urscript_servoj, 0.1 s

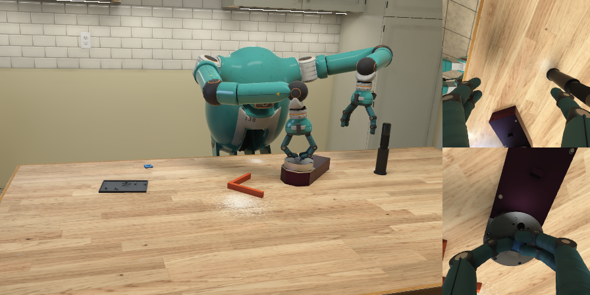R joints 102 34 -60 72 78 -90 -8, 597 -16 81, 5 11 -99, 40 91 12, 5, tips 0 -13 130, 12 6 129, -12 12 130. L joints 114 91 -83 117 -77 84 69, 450 298 152, 0 0 -100, 94 33 -1, 116, tips 0 67 145, 12 -66 147, -12 -66 147. Torso joints 390. Base. Camera 1914 -671 527, -92 26 -28, 26 97 4
servoj([1.7749, 0.5866, -1.0425, 1.2531, 1.3670, -1.5779, -0.1476]) # right
rq_move(245) # right
set_thumb([0.000, -0.013, 0.130]) # right
set_index([0.012, 0.006, 0.129]) # right
set_middle([-0.012, 0.012, 0.130]) # right
servoj([1.9906, 1.5954, -1.4523, 2.0392, -1.3404, 1.4610, 1.2130]) # left
rq_move(21) # left
set_thumb([0.000, 0.067, 0.145]) # left
set_index([0.012, -0.066, 0.147]) # left
set_middle([-0.012, -0.066, 0.147]) # left
set_torso([0.390])
set_base([0.000, 0.000, 0.0000])

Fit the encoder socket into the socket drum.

servoj([1.7733, 0.5860, -1.0447, 1.2503, 1.3684, -1.5820, -0.1496]) # right
rq_move(255) # right
set_thumb([0.000, -0.010, 0.128]) # right
set_index([0.012, 0.007, 0.129]) # right
set_middle([-0.012, 0.007, 0.129]) # right
servoj([1.9909, 1.5947, -1.4520, 2.0383, -1.3401, 1.4614, 1.2128]) # left
rq_move(20) # left
